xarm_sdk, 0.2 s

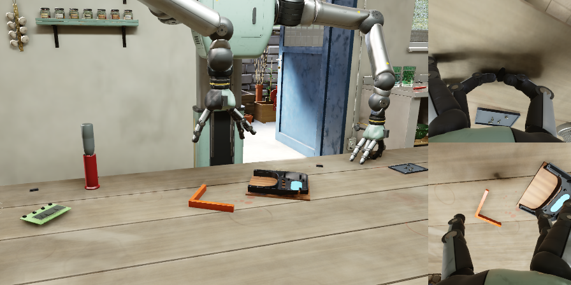R 439 -164 939, 0 0 -100, 0 100 0, 126, tips 0 -76 145, 23 103 129, 0 74 147, -23 103 129. L 300 529 761, 0 0 -100, -27 96 0, 11, tips 0 15 129, 23 -102 129, 0 -14 131, -23 -103 129. Base. Camera 1482 -482 1211, -93 27 -26, 28 96 0
right.set_servo_cartesian([439.5, -164.1, 939.2, -179.8, -0.2, 180.0])
right.set_gripper_position(850)
right.move_thumb(0.0, -75.5, 145.0)
right.move_index(23.0, 102.7, 129.0)
right.move_middle(0.0, 73.6, 146.7)
right.move_ring(-23.0, 102.7, 129.0)
left.set_servo_cartesian([300.1, 529.1, 760.6, 179.8, 0.1, -164.3])
left.set_gripper_position(73)
left.move_thumb(0.0, 14.9, 129.2)
left.move_index(23.0, -102.4, 128.9)
left.move_middle(0.0, -13.7, 130.8)
left.move_ring(-23.0, -102.5, 129.0)
base.move(0.0, 0.0, 0.0)

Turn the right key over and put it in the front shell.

right.set_servo_cartesian([439.5, -163.7, 939.3, -179.8, -0.2, 179.9])
right.move_thumb(0.0, -75.3, 145.1)
right.move_index(23.0, 103.0, 128.7)
right.move_ring(-23.0, 103.0, 128.7)
left.set_servo_cartesian([300.0, 529.5, 759.6, 179.7, 0.0, -164.3])
left.set_gripper_position(23)
left.move_thumb(0.0, 12.1, 129.1)
left.move_index(23.0, -102.7, 128.7)
left.move_middle(0.0, -8.7, 130.8)
left.move_ring(-23.0, -102.8, 128.7)
